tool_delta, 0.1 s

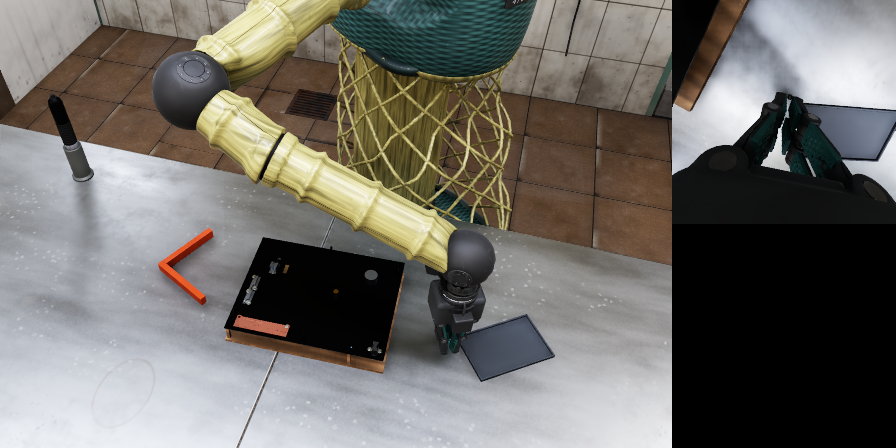R 196 968 637, 1 100 5, 99 -2 14, 7. Base. Camera 1762, 0 73 69, 100 0 0

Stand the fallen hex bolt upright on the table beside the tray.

R499499503500500500501 B500500500
